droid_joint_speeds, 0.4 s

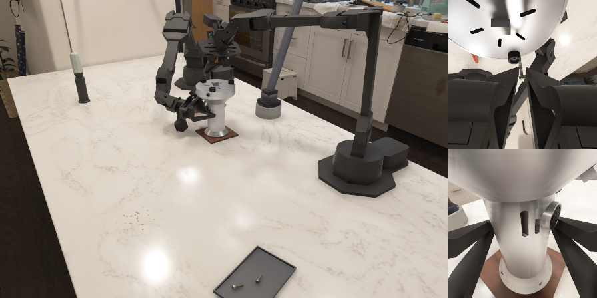R joints 46 44 86 88 80 -129, 264 34 84, -63 77 -13, 77 63 -1, 61. L joints 61 5 91 11 46 148, 281 9 231, 18 -60 -78, 98 8 16, 8. Camera 831 974 565, -47 -73 -49, -84 54 0

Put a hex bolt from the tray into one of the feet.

[0.00, 0.00, 0.00, 0.00, 0.00, 0.00, 0.15, 0.06, 0.12, -0.10, 0.00, -0.01, 0.00, 0.94]
